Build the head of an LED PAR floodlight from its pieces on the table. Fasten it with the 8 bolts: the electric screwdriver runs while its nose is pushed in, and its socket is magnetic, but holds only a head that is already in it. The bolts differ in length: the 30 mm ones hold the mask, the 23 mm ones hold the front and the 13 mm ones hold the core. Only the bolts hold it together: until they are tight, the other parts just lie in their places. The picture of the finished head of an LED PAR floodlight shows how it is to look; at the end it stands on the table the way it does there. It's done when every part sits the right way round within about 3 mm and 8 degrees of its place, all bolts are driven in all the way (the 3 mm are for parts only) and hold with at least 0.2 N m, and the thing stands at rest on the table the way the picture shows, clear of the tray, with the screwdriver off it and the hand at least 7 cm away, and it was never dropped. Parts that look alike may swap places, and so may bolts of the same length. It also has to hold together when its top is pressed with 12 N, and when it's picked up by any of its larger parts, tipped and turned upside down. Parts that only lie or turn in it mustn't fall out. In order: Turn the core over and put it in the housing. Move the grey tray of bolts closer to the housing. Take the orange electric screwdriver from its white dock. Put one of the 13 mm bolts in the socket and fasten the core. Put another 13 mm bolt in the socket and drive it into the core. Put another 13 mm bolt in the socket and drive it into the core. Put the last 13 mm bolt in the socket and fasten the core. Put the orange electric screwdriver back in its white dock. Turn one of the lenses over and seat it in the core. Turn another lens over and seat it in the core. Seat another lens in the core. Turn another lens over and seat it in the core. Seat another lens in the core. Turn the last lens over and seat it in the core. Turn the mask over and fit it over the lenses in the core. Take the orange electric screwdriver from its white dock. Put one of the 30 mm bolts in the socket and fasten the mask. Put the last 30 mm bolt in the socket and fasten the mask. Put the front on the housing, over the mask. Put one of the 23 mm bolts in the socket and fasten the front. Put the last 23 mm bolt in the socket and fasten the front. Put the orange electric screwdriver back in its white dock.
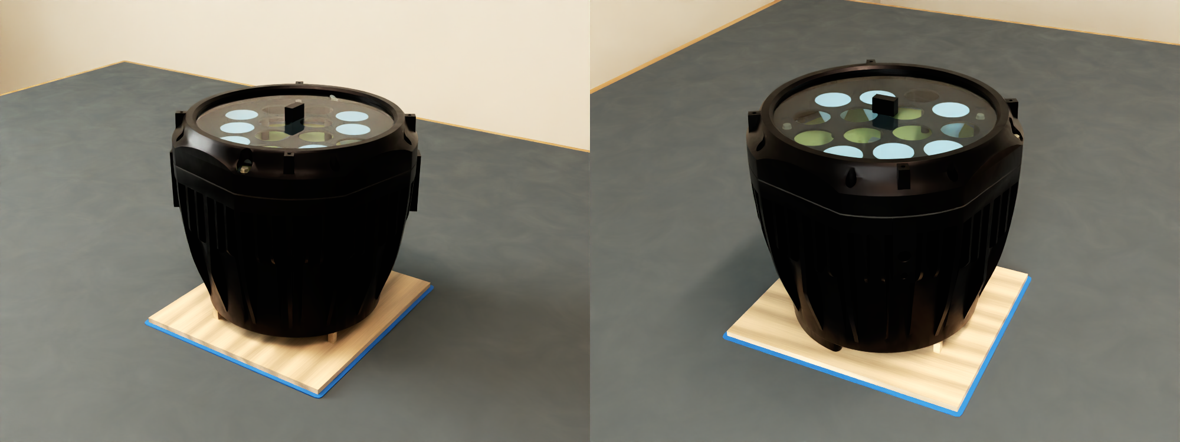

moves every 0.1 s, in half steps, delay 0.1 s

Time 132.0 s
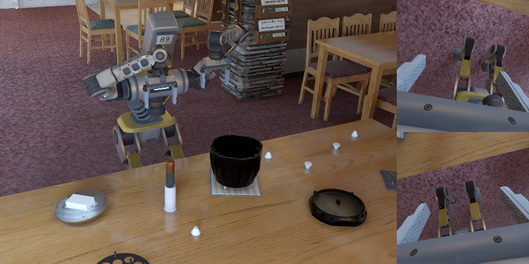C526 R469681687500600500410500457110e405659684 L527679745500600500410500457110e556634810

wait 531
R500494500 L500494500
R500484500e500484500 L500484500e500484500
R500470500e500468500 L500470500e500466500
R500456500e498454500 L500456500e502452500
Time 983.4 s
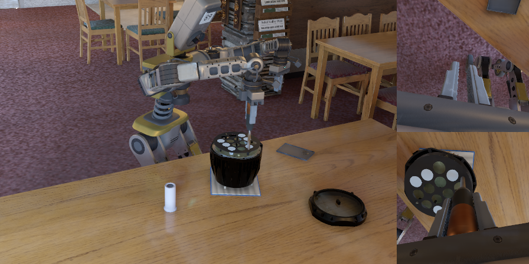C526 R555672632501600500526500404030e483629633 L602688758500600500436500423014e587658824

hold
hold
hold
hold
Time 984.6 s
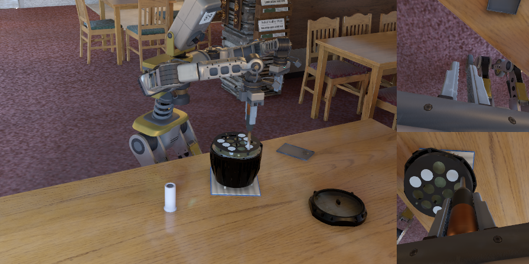C526 R555672632501600500526500404030e483629632 L602688758500600500436500423014e587658824

hold
R500512498
hold
R500512498
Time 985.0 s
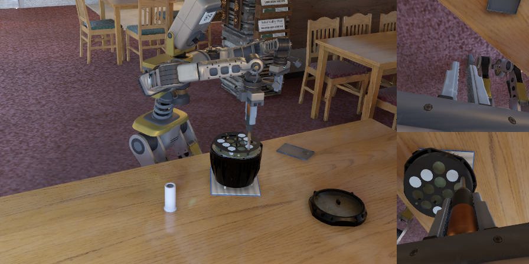C526 R555673632501600500526500404030e483630632 L602688758500600500436500423014e587658824

hold
hold
R500514498
hold
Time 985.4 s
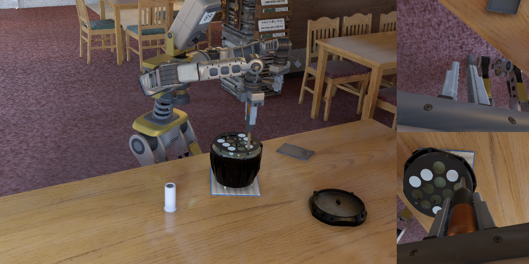C526 R555673632501600500527500404030e483630632 L602688758500600500436500423014e587658824

R500512498
hold
hold
hold
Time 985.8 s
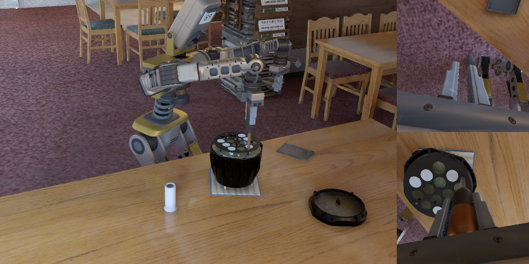C526 R555673632501600500526500404030e483630632 L602688758500600500436500423014e587658824

hold
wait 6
R500508498
R500502498
R500496498
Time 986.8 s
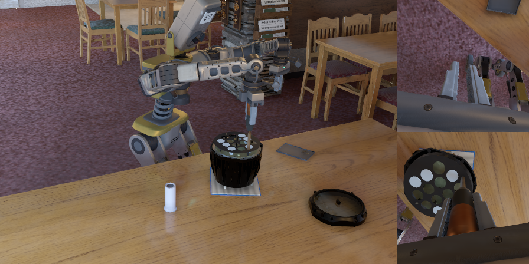C526 R555672632501600500526500404030e483630632 L602688758500600500436500423014e587658824

R500492500
R500490500
R500484500
R500482500
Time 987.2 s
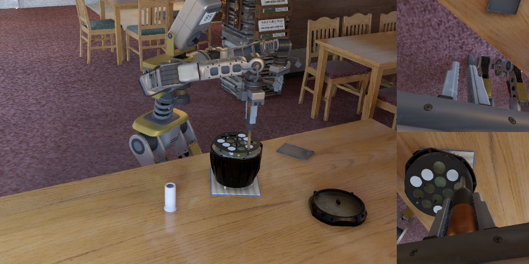C526 R555671632500600500526500404030e484629633 L602688758500600500436500423014e587658824

hold
hold
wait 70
R500496500
R500490500
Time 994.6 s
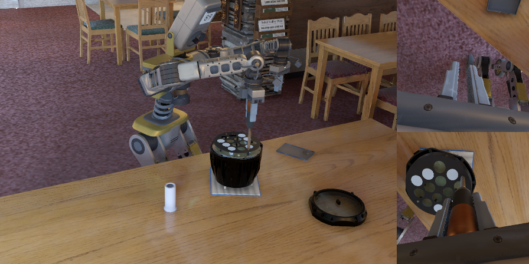C526 R555670632500600500526500404030e484629633 L602688758500600500436500423014e587658824

R500480500
R500472502
R500468502
R500466500
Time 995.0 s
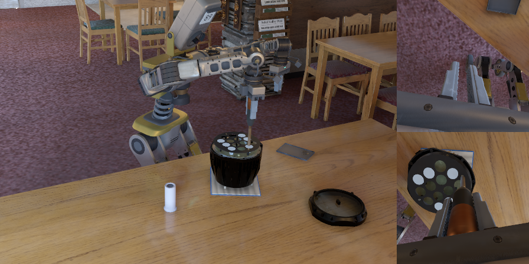C526 R555666632500600500526500404030e484627634 L602688758500600500436500423014e587658824

R500470500
R500476500
R500486500
hold
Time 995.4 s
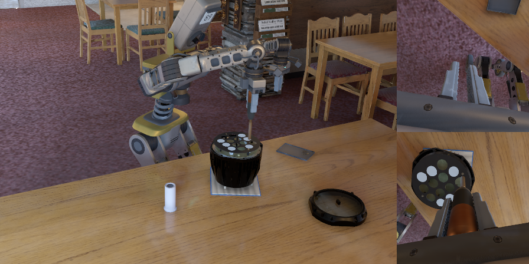C526 R555660632500600500526500404030e485625636 L602688758500600500436500423014e587658824

hold
hold
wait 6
B502500500
B508500500
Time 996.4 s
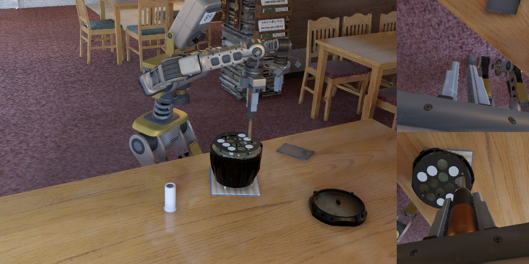C526 R555660632500600500526500404030e486625636 L602688758500600500436500423014e587658824

B515500500
B515500500
B507500499
R492496500 L498498498 B500500493
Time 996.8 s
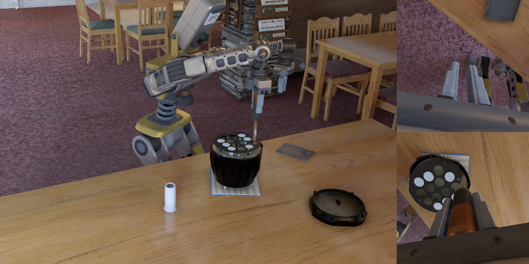C526 R560660628500600500526500404030e489625633 L606689755500600501436500423014e591658821

R483496495500504500500 L498498489500504500500 B498500484
R475498483500506500500 L500500476500506500500 B499500474
R470500478500508500500e467496490 L502502466500508500500 B500500465
R465498481500508500500 L498500465500508500500 B501500457
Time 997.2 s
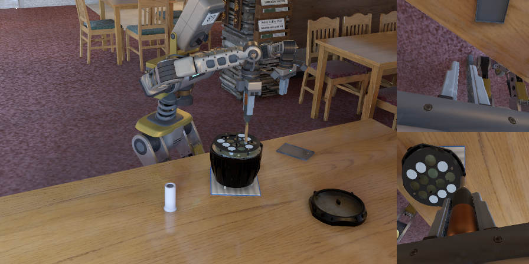C526 R546660621500600500515500401030e477625631 L606688742500600500427500431014e598657809

R464496485500508500500 L498498467500508500500 B500500449
R466500485500508500500 L498500469500508500500 B500500442
R467498490500508500500 L493500470500506498500 B500500435
R471498492500506500500 L493500474500506498500 B500500430
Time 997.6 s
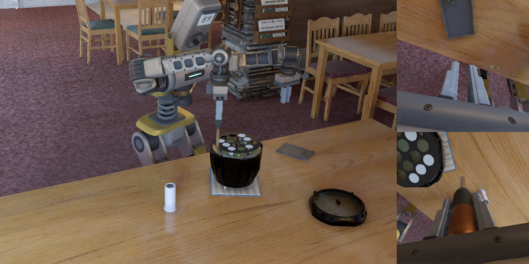C526 R516660611500600500492500400030e450626633 L602688714500600501414500449014e608657781

R474498495500504500500 L494500477498506500500 B500500425
R476498498500504500500 L493498482498506500500 B500500422
R482496501500504500500 L492498486500504500500 B500500420
R486498499 L496500491 B500500419
